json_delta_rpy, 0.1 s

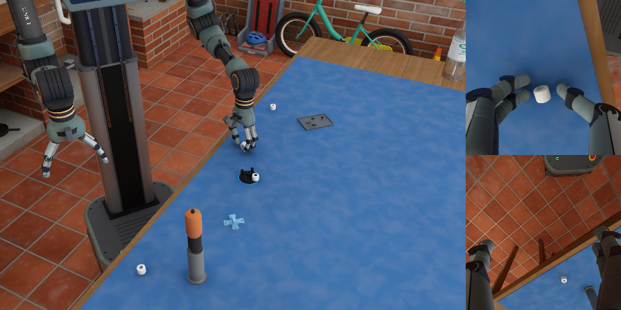R 417 -229 184, 0 0 -100, 0 100 0, 126, tips 0 -75 146, 12 74 147, -12 74 147. L 342 309 18, 6 -5 -100, -98 -20 -4, 34, tips 0 26 145, 12 -25 146, -12 -25 147. Base. Camera 1409 -303 924, -70 38 -61, 47 88 1

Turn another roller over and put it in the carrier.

{"left": {"position": {"x": 0.3, "y": 0.7, "z": 0.1}, "rotation": {"roll": 0.1, "pitch": 0.0, "yaw": -0.6}, "thumb": {"thumb_x": 0.0, "thumb_y": -2.4, "thumb_z": 0.2}, "index": {"index_x": 0.0, "index_y": 1.7, "index_z": -0.5}, "middle": {"middle_x": 0.0, "middle_y": 1.5, "middle_z": 0.0}}}
